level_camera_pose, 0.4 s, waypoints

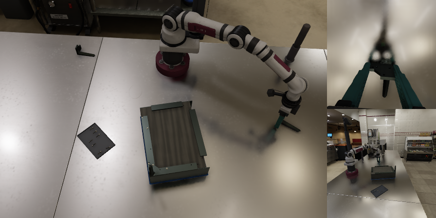R 508 1086 634, 5 100 -4, 59 0 80, 48. Camera 1108, 0 84 54, 100 0 0
R627772408505600496559500580048

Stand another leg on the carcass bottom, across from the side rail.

R627771408506600496561500580038
